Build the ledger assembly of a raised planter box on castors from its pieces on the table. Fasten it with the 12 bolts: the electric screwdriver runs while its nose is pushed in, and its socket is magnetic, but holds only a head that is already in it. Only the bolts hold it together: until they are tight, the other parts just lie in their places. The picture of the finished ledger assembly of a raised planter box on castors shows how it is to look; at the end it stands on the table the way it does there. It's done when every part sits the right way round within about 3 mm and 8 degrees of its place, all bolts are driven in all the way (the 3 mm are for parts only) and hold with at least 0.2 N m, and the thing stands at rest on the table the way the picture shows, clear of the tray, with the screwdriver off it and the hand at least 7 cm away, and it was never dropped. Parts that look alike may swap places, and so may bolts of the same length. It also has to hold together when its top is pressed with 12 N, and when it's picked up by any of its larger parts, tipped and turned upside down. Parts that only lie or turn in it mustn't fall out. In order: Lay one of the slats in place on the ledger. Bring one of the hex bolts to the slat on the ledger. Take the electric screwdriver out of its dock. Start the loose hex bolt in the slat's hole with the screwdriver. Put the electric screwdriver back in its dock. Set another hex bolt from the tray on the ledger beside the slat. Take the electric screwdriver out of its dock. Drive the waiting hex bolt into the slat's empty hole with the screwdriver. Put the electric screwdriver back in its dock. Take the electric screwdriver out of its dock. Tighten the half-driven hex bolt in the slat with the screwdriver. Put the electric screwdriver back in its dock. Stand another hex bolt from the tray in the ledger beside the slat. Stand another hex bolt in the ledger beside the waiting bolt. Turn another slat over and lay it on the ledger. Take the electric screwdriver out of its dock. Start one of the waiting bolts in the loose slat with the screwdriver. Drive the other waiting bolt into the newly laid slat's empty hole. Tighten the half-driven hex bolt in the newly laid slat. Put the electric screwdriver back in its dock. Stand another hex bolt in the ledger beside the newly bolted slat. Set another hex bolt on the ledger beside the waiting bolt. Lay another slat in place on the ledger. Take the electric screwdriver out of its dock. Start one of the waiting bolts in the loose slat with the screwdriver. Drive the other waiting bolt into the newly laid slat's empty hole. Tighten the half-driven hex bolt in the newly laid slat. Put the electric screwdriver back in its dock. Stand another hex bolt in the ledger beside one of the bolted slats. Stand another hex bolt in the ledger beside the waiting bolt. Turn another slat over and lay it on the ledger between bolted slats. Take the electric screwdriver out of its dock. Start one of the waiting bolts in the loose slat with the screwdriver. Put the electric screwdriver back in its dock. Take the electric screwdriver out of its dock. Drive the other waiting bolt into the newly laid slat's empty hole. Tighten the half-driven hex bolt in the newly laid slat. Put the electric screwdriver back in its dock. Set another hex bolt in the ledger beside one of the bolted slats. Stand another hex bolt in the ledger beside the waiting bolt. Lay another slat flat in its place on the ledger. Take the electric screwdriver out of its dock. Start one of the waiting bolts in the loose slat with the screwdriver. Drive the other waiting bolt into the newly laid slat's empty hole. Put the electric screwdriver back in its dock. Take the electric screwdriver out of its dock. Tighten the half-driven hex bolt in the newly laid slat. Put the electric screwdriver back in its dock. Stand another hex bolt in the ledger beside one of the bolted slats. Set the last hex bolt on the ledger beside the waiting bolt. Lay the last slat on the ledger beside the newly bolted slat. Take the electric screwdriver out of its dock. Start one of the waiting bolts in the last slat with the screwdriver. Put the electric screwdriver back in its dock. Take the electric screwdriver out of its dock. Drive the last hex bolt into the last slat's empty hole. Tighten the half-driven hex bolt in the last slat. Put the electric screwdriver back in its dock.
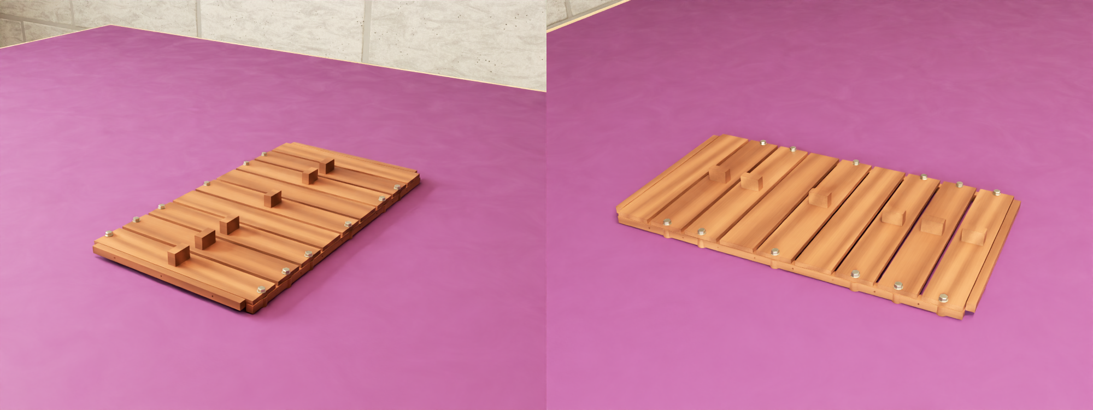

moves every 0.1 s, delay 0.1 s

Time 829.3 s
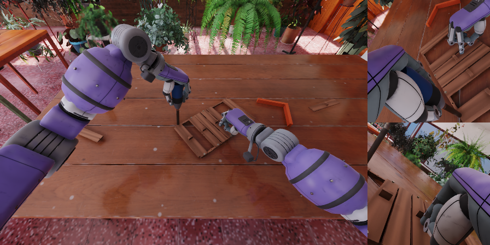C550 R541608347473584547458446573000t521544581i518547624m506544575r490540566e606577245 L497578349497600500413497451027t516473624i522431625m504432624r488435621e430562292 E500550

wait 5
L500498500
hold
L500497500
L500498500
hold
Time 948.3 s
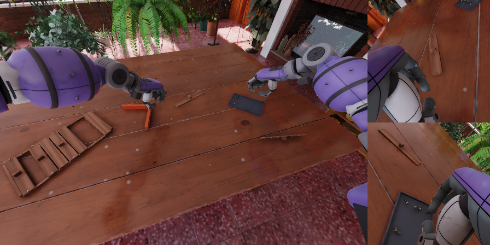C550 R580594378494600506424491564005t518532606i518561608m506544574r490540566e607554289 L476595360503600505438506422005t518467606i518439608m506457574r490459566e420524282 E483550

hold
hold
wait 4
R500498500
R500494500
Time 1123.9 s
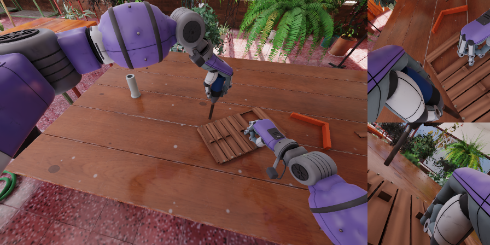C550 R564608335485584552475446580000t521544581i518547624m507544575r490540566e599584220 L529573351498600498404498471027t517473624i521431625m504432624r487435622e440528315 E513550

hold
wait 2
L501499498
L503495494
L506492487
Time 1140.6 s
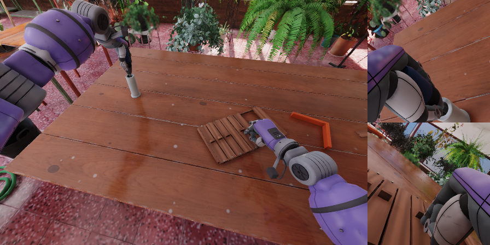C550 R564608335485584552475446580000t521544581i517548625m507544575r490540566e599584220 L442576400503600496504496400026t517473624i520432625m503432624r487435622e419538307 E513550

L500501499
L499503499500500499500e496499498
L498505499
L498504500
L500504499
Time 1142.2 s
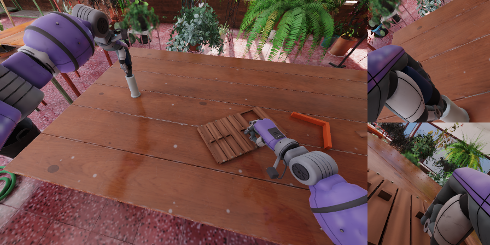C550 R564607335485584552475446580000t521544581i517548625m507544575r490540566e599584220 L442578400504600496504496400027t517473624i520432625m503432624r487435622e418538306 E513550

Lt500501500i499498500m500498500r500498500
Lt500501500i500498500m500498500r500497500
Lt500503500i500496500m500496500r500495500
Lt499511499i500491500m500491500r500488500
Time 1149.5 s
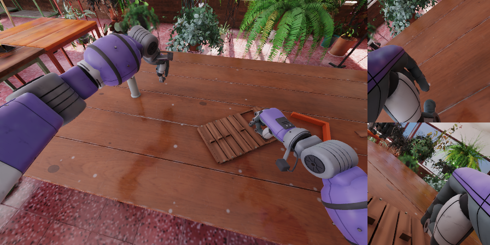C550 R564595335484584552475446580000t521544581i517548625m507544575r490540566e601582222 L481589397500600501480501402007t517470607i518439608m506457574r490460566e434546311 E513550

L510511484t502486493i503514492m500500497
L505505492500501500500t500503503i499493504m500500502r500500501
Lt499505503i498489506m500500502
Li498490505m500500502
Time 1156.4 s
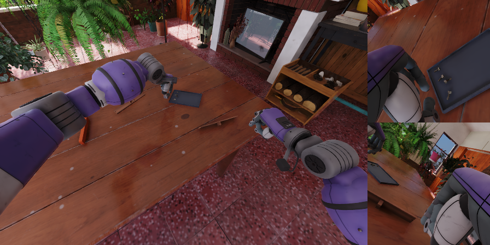C550 R564595335485584552475446580000t521544581i517548625m507544575r490540566e601582222 L485607389500600501476500403004t518467606i518439608m506457574r490460566e432555307 E513550

L500502500
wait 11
L500501500t500499500i500501500
L501502500t500497499i501504499m500500499r500500499
L502504499t500493497i501507497m500500497r500500497
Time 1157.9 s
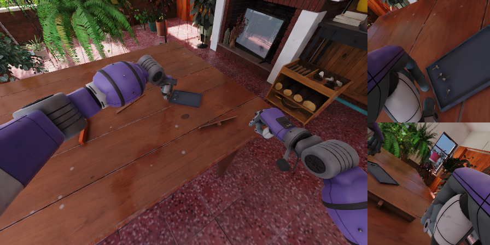C550 R564595335485584552475446580000t521544581i517548625m507544575r490540566e601582222 L485608389500600501476501403004t518467606i518439608m506457574r490460566e432555306 E513550

L503505499t501488494i502511494
L503505500t501488494i502510494m500500497r500500497
L502504500499500500500t502488494i502510494m500500497r500500497
L502504500t501490495i501508496m500500497
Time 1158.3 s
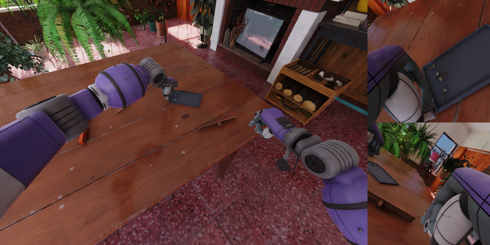C550 R564595335485584552475446580000t521544581i517548625m507544575r490540566e601582222 L486610389500600501476501403000t518459603i520447604m506457571r490460563e433556306 E513550

L501504500t502485490i502514492m500500497r500500497
L501505499t503483489i502516491m500500497r500499497
L501505500m500500497
L501505500t504482488i503517489m500500497r500499498
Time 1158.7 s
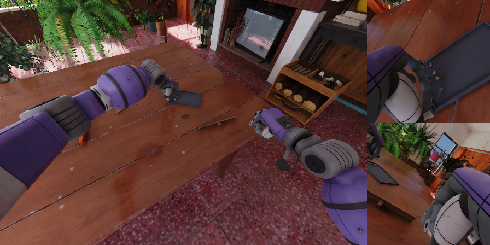C550 R564595335485584552475446580000t521544581i517548625m507544575r490540566e601582222 L487612389500600500476500403000t517457604i521448605m506457567r490459559e434557306 E513550

L500505500t504481487r500499498
L500504500t504480486i504518487m500499498
Lr500499499
Lm500499499r500499499
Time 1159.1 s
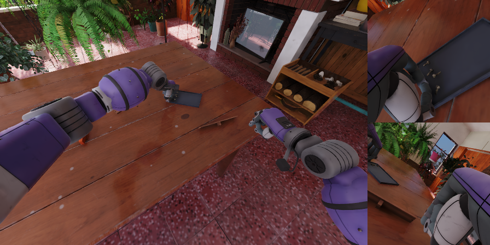C550 R564595335485584552475446580000t521544581i517548625m507544575r490540566e601582222 L487614389500600500476500403000t517457605i519448607m507456564r490458557e435558306 E513550

L500500500t504480485i504519486m500499499
hold
Lt505479485
L502500499
L504500499
L506501499t505479484
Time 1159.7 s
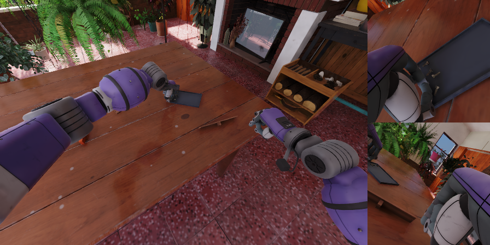C550 R564595335485584552475446580000t521544581i517548625m507544575r490540566e601582222 L487614389500600500476500403000t517457606i519448607m506455562r490457556e435558306 E513550

L506500500
L507500501
L508500501
L509501501
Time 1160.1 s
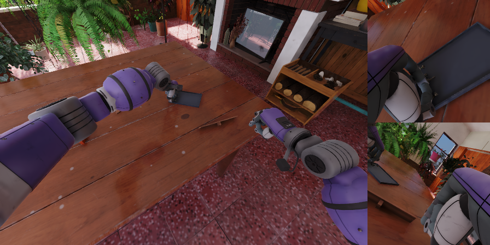C550 R564595335485584552475446580000t521544581i517548625m507544575r490540566e601582222 L490614389500600500476500403000t517457606i519448607m506455562r490457556e437558307 E513550

L510501501
L509501501501500500500
L509501501
L509501500
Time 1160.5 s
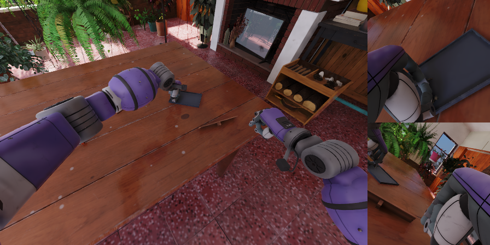C550 R564595335485584552475446580000t521544581i517548625m507544575r490540566e601582222 L494614389500600501476500403000t517457606i519448607m506455562r490457556e440558307 E513550

L509500501
L509500501e507496503
L510500501
L509500501
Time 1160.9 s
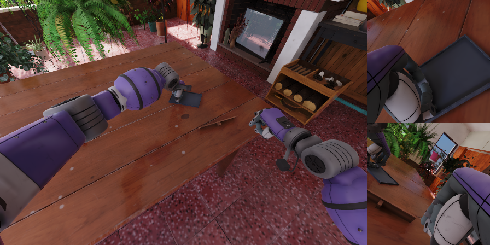C550 R564595335485584552475446580000t521544581i517548625m507544575r490540566e601582222 L498614390500600501476501403000t517457606i519448607m506455562r490457556e444558308 E513550

L509501500
L509500500
L509500501
L509500501
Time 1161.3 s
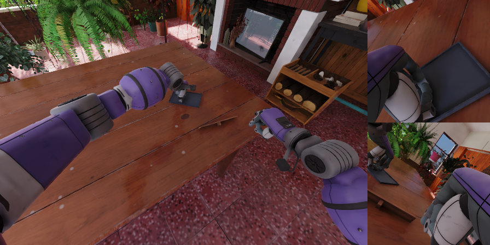C550 R564595335485584552475446580000t521544581i517548625m507544575r490540566e601582222 L501614390500600501476501403000t517457606i519448607m506455562r490457556e447557309 E513550

L509500501
L508499500
L507497500t504480485i504518486m500500499r500499499
L501494501t504481486i504518487
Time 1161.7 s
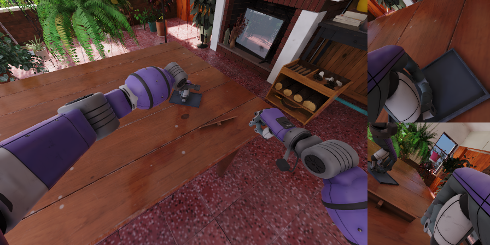C550 R564595335485584552475446580000t521544581i517548625m507544575r490540566e601582222 L506614390500600501476501403000t517457606i519448607m506455562r490457556e451557309 E513550

L495490501t504480485i504518486
L487486503t504486490i503513491m500501503r500502502
L481483505t502495496i501505496m500502508r500503506
L480483506t501508500i499493500r500503510
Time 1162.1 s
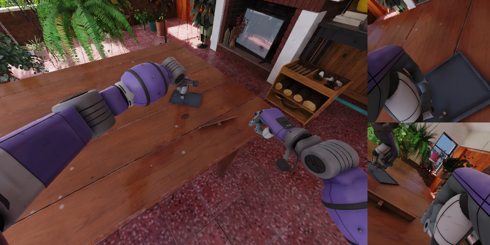C550 R564595335484584552475446580000t521544581i517548625m507544575r490540566e601582222 L502609391500600501476501403000t516457606i519448607m507456563r490457556e448556310 E513550

L484485505t501510501i499491501
L491491503m500500502r500501505
Lm500500502r500500502
Lt500501500m500500502
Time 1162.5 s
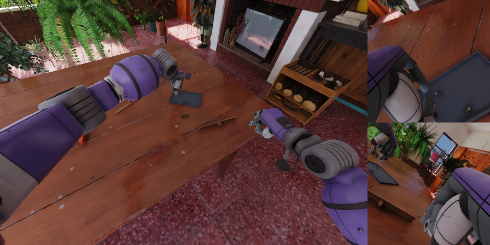C550 R564595335485584552475446580000t521544581i517548625m507544575r490540566e601581222 L497604393500600501476501403003t517467607i518440608m507457570r490460565e443553310 E513550

Li500499500m500499504
Lm500500502
Lm500500502
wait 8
L499498500
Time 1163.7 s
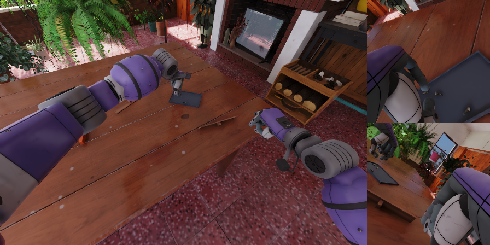C550 R564595335485584552475446580000t521544581i517548625m507544575r490540566e601582222 L497604393500600501476501403004t517467607i518439608m507457574r490460566e443553310 E513550

L499493501500502499500
L498495505502505499500
L498507511504510499500
L498517513505512498500
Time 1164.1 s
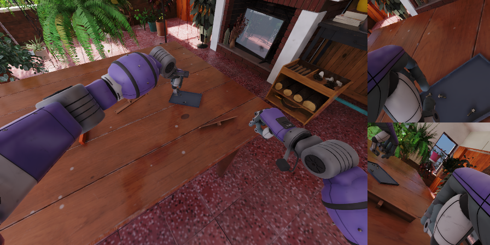C550 R564595335485584552475445580000t521544581i517548625m507544575r490540566e601582222 L496603394501600503471503404004t517467607i518439608m507457574r490460566e443553310 E513550

L498516511505511498500
L497510507504507499500
L499504503502503499500
hold
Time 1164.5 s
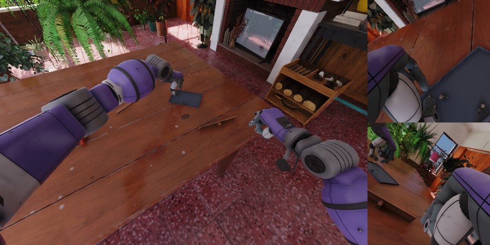C550 R564595335485584552475446580000t521544581i517548625m507544575r490540566e601582222 L495608398503600508459509409004t517467607i518439608m507457574r490460566e444554310 E513550

hold
hold
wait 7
L501501499500503500500
L503503499500505500500
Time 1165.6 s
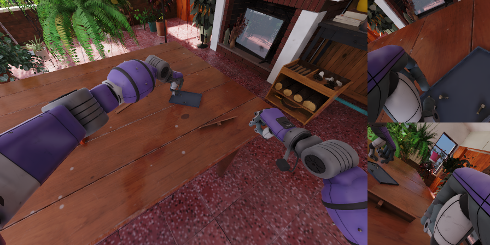C550 R564595335485584552475446580000t521544581i517548625m507544575r490540566e601582222 L495608399504600508458509410004t517467607i518439608m507457574r490460566e444555310 E513550

L504504499500506500500
L504504499500506500500t500501500
L503504499500505500500
L503504499500505500500
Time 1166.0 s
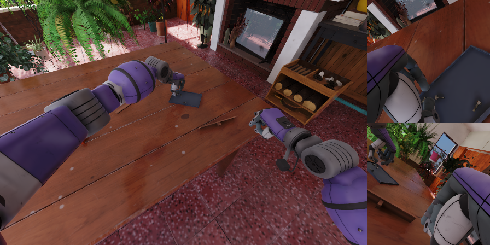C550 R564595335485584552475446580000t521544581i517548625m507544575r490540566e601582222 L497610398504600508451509413004t517467607i518439608m507457574r490460566e445555310 E513550

L502504498500506500500
L503504498500506500500
L502504499500504500500
L502504499500502500500
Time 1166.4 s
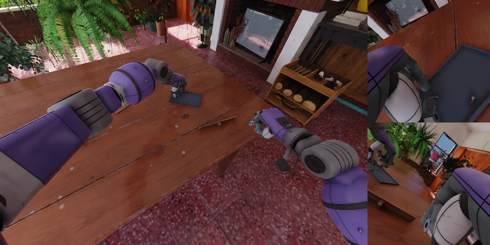C550 R564595335485584552475446580000t521544581i517548625m507544575r490540566e601582222 L498612397505600508444509418005t517468607i518439608m507457574r490460566e447555310 E513550

L501505499
L500506500
L500506500
L500505500
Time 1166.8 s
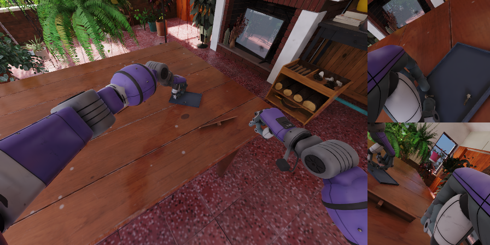C550 R564595335485584552475446580000t521544581i517548625m507544575r490540566e601582222 L498614397505600507442509419005t517468607i518439608m507457574r490460566e448556310 E513550

L500500500
hold
hold
hold
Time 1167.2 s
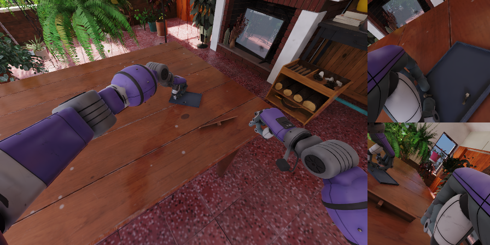C550 R564595335485584552475446580000t521544581i517548625m507544575r490540566e601582222 L499614397505600507443509419005t517468606i518439608m507457574r490460566e449556310 E513550

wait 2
Lt500499500i500501499
L500501500500501500500i500502499
L500504501t500496498i500504498m500500499r500500498
L500504501m500500497r500500497
Lt501497499i501503499r500500497
Lt500498500i500502499m500500497r500500497
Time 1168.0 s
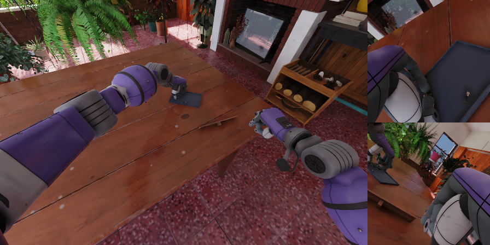C550 R564595335485584552475446580000t521544581i517548625m507544575r490540566e601582222 L498615398505600507442509419000t517464604i519442606m507457572r490460564e449556310 E513550

Li500502500m500500497r500500497
Lt500498501i500502500m500500497r500500497
Li500502500m500500497r500499497
Lt500498501i500502500m500500497r500499497
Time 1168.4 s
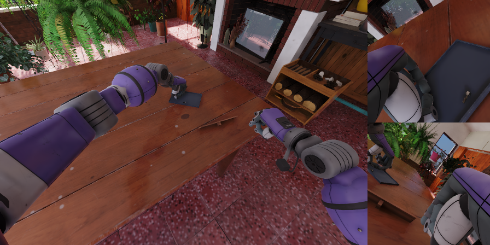C550 R564595335485584552475446580000t521544581i517548625m507544575r490540566e601582222 L498615397505600507442509419000t518462604i519444606m507457569r490460561e449556310 E513550

Li500502500m500500497r500499497
Lt500498500m500500497r500499498
Lm500499498
Li500502500r500499500
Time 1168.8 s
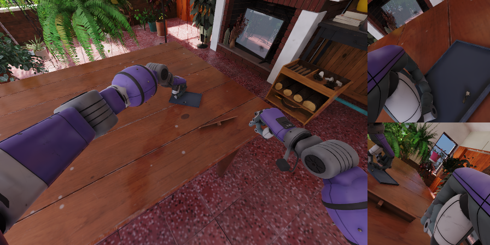C550 R564595335485584552475446580000t521544581i517548625m507544575r490540566e601582222 L499615397505600507442509419000t517460604i519446606m507457565r490458557e449556310 E513550

hold
Lt500498500i500502499m500499500
L500501500t501497499
Li501503499m500499499r500500499
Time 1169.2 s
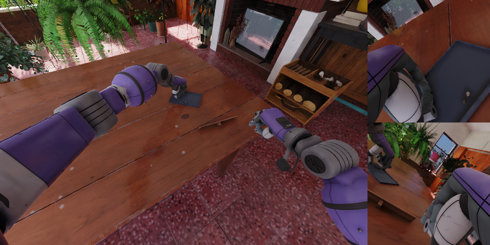C550 R564595335485584552475446580000t521544581i517548625m507544575r490540566e601582222 L499615398505600508442509419000t517460605i519447607m507456564r490457557e449556310 E513550

L500500500
L500499500
L500499500t500497499i500503499
L500498500
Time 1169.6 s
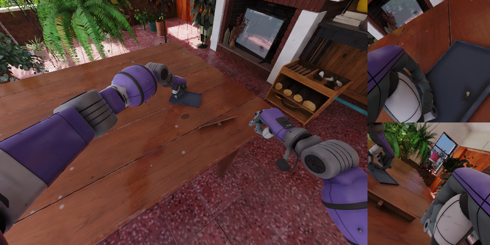C550 R564595335485584552475446580000t521544581i517548625m507544575r490540566e601582222 L498615397505600507442509419000t518460605i520447607m507455563r490457556e449556310 E513550

hold
L500497500
L500495500
L500493500
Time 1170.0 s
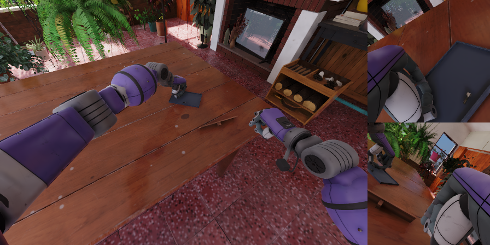C550 R564595335485584552475446580000t521544581i517548625m507544575r490540566e601582222 L498614397505600507442509419000t517460605i519447607m507455563r490457556e449556310 E513550

L499493500t501496498
L499492499
L500491500
L501493500
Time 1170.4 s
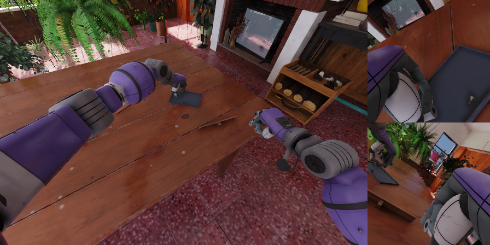C550 R564595335485584552475446580000t521544581i517548625m507544575r490540566e601582222 L498611397505600507442509419000t518460605i519447607m507455563r490457556e447555310 E513550

hold
hold
hold
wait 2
L500498499
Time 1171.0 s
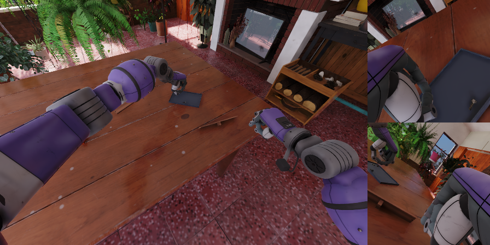C550 R564595335485584552475446580000t521544581i517548625m507544575r490540566e601582222 L498609397505600507442509419000t518460605i519447607m507455563r490457556e446554310 E513550

L501492498
L505486494500502501500i501504498
L514484485500505501500
L523486476499507500500t500496499
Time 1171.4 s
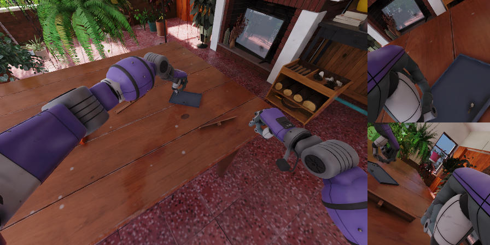C550 R564595335484584552475446580000t521544581i517548625m507544575r490540566e601582222 L500605395504600507440509420000t518460605i519447607m507455563r490457556e445554310 E513550

L526488472499508500500
L527489470499509501500
L527490470499509501500
L526491470499509500500e498499500
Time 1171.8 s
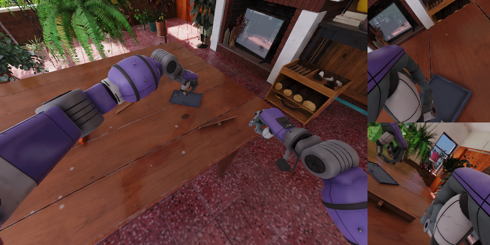C550 R564595335484584552475446580000t521544581i517548625m507544575r490540566e601582222 L511600383504600506431508428000t518459606i519447608m507455563r490457556e442555309 E513550

L524491471499508500500
L522490474499507500500
L518493479499506500500
L512496487499504500500
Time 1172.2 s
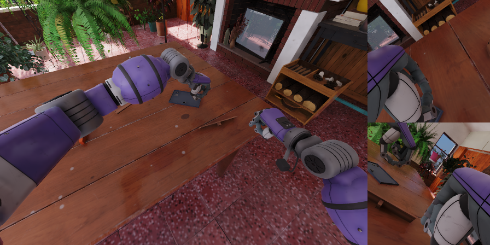C550 R564595335485584552475446580000t521544581i517548625m507544575r490540566e601582222 L521596371505600505423507436000t518459606i519447608m507455563r490457556e441555309 E513550

L506498493
hold
hold
hold
hold
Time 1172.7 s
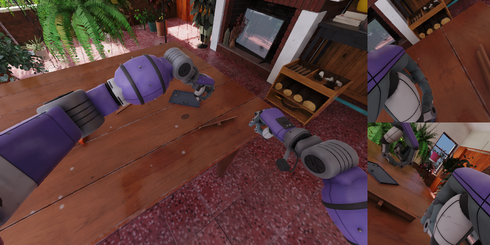C550 R564595335485584552475446580000t521544581i517548625m507544575r490540566e601582222 L524595369505600504422506438000t518459606i519447608m507455563r490457556e442555309 E513550

B500501501
B498503502
B497506504
B495510506
B493513508
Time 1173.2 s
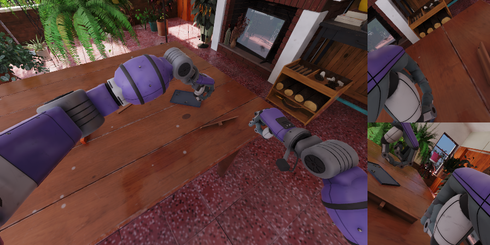C550 R564595335484584552475446580000t521544581i517548625m507544575r490540566e601582222 L523595369505600504422506438000t518459606i519447608m507455563r490457556e442555309 E513550

B492515510
B491517511
B489520513
B488523515
